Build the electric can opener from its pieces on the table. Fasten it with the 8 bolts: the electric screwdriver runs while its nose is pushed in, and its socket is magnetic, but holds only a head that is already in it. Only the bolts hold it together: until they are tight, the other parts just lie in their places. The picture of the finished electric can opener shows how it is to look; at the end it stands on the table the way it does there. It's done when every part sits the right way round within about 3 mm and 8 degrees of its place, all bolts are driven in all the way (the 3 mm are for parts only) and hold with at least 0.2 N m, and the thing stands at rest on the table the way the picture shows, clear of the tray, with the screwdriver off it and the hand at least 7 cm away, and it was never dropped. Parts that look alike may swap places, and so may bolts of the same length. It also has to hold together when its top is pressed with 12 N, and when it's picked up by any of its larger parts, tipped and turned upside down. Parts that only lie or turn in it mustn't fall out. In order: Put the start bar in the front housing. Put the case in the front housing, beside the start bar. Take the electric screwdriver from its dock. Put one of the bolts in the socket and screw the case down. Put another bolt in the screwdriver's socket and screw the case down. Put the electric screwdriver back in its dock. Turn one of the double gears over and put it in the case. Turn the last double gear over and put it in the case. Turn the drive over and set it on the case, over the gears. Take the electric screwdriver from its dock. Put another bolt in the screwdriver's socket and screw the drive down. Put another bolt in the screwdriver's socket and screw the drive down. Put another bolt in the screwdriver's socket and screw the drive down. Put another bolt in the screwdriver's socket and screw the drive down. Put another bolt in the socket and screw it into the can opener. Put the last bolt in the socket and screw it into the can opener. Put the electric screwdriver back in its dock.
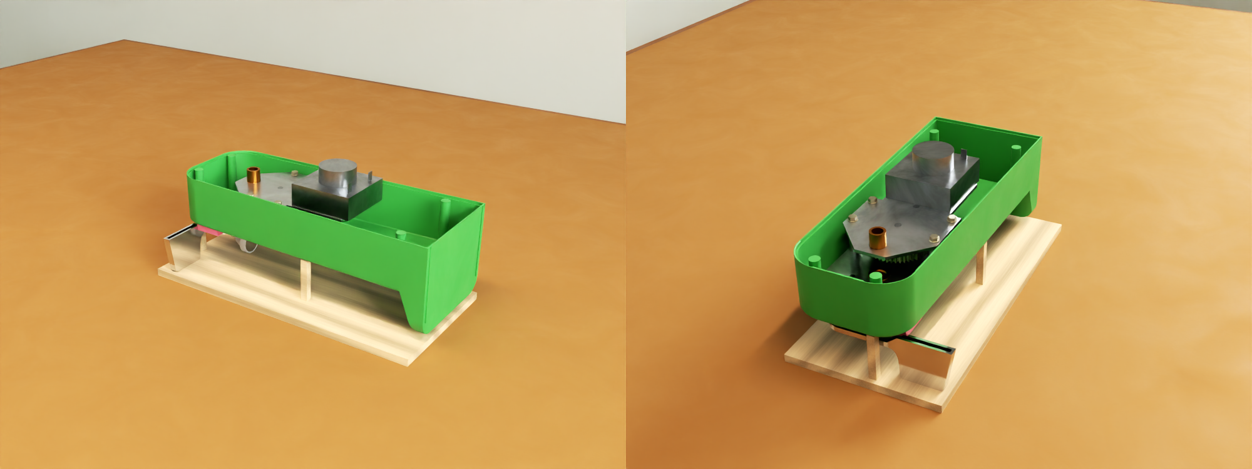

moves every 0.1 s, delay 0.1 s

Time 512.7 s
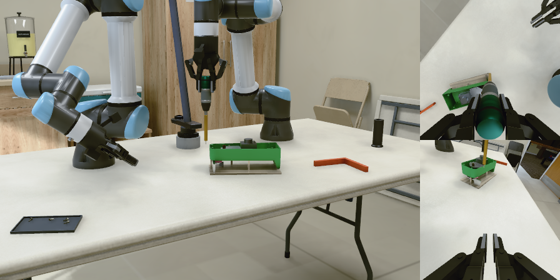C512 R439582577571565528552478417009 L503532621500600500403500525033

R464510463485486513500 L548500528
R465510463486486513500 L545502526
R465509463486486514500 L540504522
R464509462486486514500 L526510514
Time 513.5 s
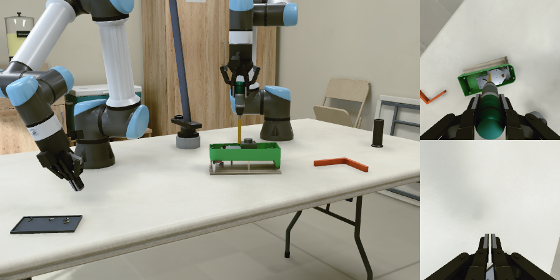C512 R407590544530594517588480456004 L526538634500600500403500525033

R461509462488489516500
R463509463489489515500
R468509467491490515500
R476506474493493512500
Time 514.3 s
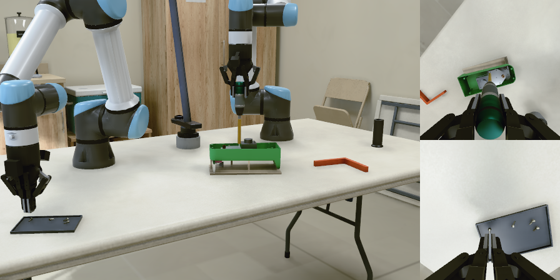C512 R387594524500600501597500478004 L526538634500600500403500525033

R500500500
hold
hold
hold
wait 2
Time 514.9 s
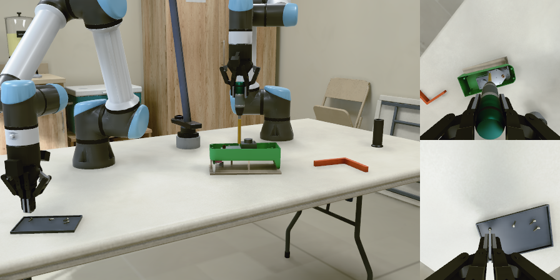C512 R387594524500600500597500478004 L526539634500600500403500525033

hold
hold
hold
hold
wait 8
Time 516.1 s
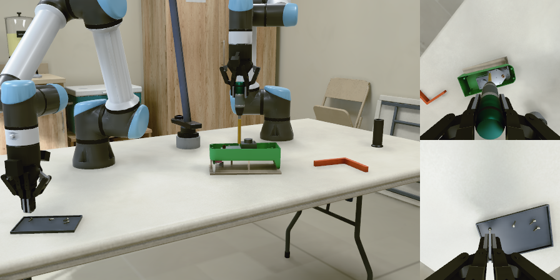C512 R387594524500600500597500478004 L526538634500600500403500525033

hold
hold
hold
hold
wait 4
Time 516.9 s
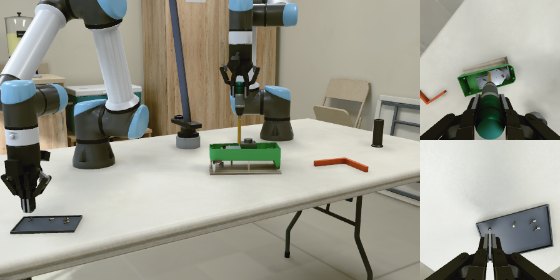C512 R387594524500600500597500478004 L526538634500600500403500525033

hold
hold
hold
hold
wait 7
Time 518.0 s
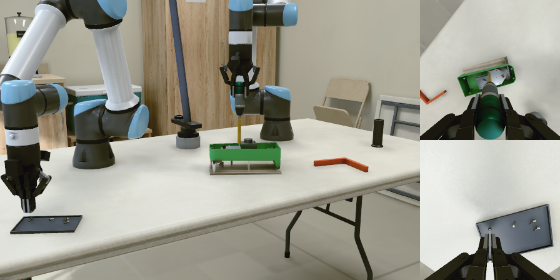C512 R387594524500600500597500478004 L526538634500600500403500525033

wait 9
R500501500500501500500 L500500500
R500506500500503500500 L500502499
R500509500500504500500 L499504499
R500509500 L499505499
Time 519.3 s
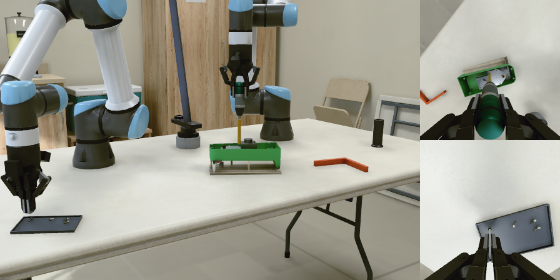C512 R387596524500600500597500475004 L526539634500600500403500525033

R500506500 L500505499
R500505500 L500503500
R500504500 L500502501
R500503501 L500501500
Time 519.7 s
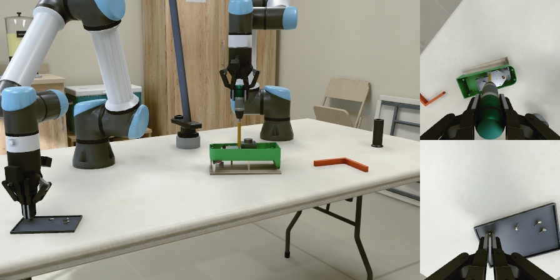C512 R387599524500600500596500474004 L525541634500600500403500525033

R500502501 L500501500
R500501500 L500500500
R500501499500500500497 L500500500
R501501499
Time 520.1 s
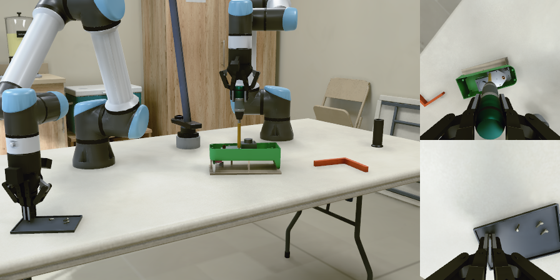C512 R387599524500600500596500474003 L525542634500600500403500525033

R503501497
R505502495500500500507
R506502494500500500497
R506502493500500500506
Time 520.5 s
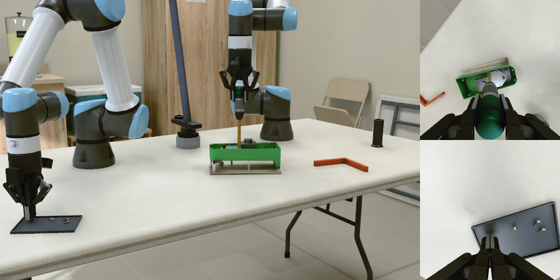C512 R389599523500600500596500474005 L525542634500600500403500525033

R506502493
R505502495
R503502497
hold
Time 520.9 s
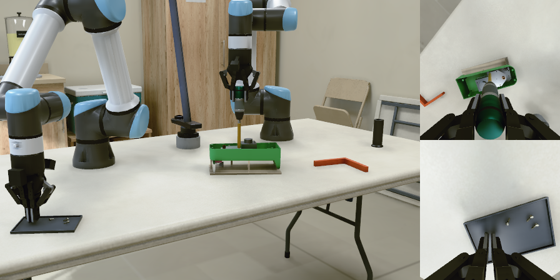C512 R391599520500600500596501473005 L525542634500600500403500525033

R501501499500500500505
R501499499
R500497499
R499493498
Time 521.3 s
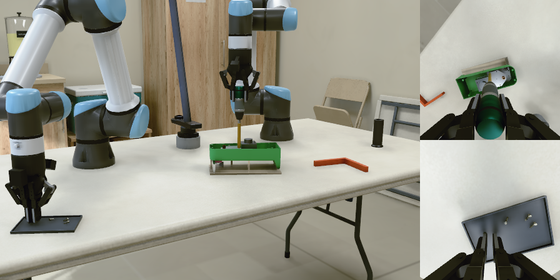C512 R391599520499600501596501473009 L526542634500600500403500525033

R499492496
R499493495
R499496496
R499498498
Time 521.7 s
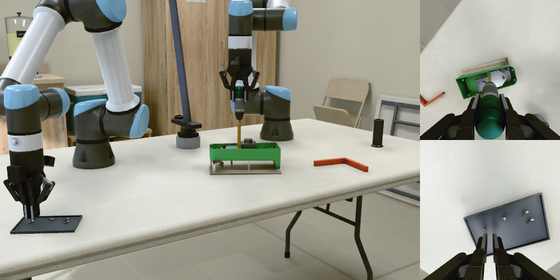C512 R391596518500600500596501473009 L525542634500600500403500525033

hold
hold
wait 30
R499500500500501500500
R497500500500507500500 L500501500
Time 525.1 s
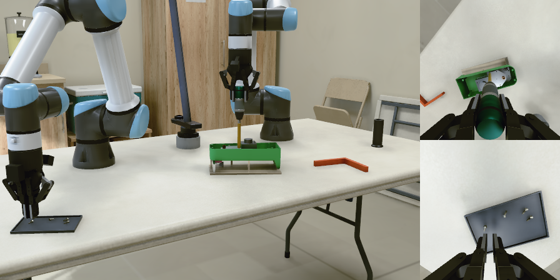C512 R391596518500600500596501473009 L525542634500600500403500525033

R495499501500513500500 L500503500
R494499502500514500500 L500504500
R495500502500513500500 L500503500
R497500501500508500500 L500505500
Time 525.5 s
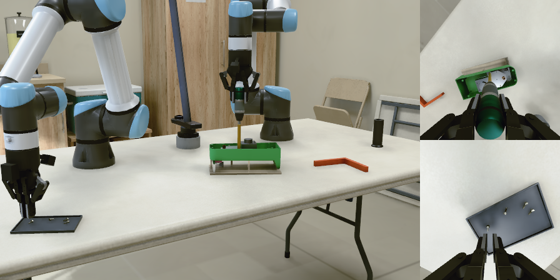C512 R389596518500600500589500455009 L526543634500600500403500525033

L500506500
L500505501
hold
L500504501
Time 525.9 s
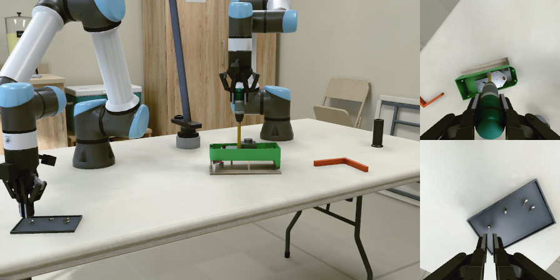C512 R388595519500600500588500453009 L525544634500600500403500525033

L500505500
hold
hold
L501505501
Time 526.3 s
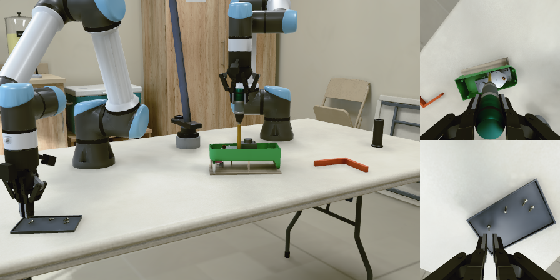C512 R388595519500600500588500453009 L525544634500600500403500525033

hold
hold
L500505500
hold
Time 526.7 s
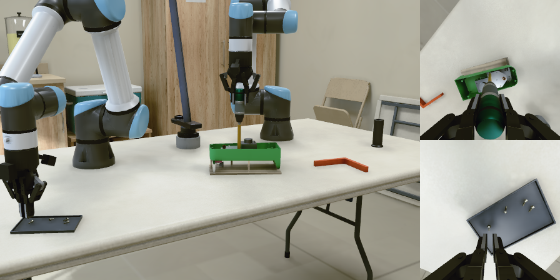C512 R388595519500600500588500453009 L526544634500600500403500525033

hold
hold
L500504501
hold
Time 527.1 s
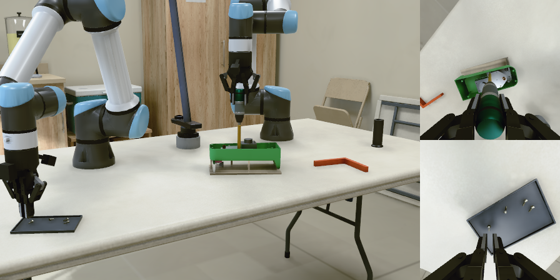C512 R388595519500600500588500453009 L526544634500600500403500525033

L500505501
hold
hold
hold
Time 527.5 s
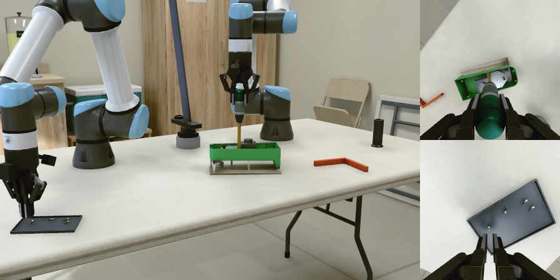C512 R388595519500600500588500453009 L526545634500600500403500525033

hold
hold
hold
L500505501
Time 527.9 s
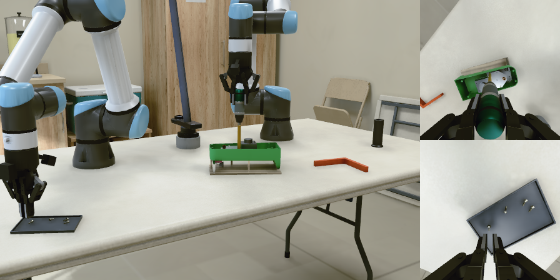C512 R388595519500600500588500453009 L526545634500600500403500525033

hold
hold
hold
hold
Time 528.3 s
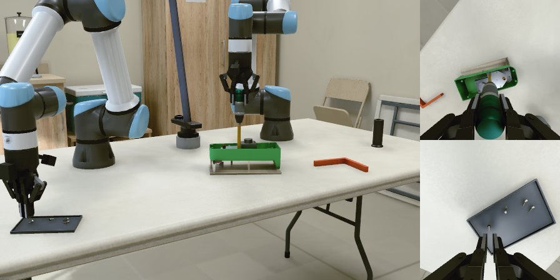C512 R388595519500600500588500453009 L526545634500600500403500525033

hold
hold
hold
hold
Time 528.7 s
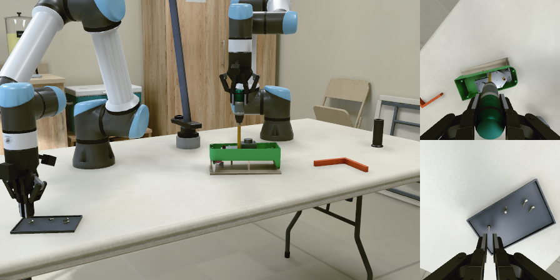C512 R388595519500600500588500453009 L526545634500600500403500524033

hold
hold
hold
L500500501
L500497501
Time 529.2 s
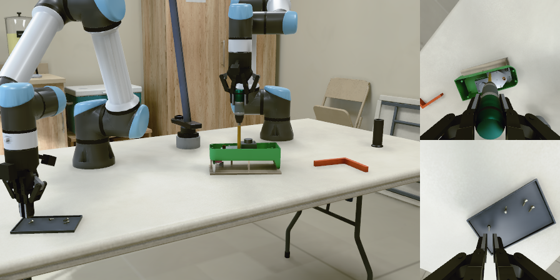C512 R388595519500600500588500453009 L525544634500600500403500525033

L500498501
hold
hold
hold
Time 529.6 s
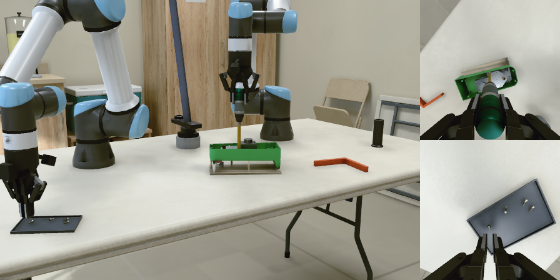C512 R388595519500600500588500453009 L525544634500600500403500525033

hold
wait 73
R500502500 L501499500
R499507500 L501497500
R499510501 L500491500
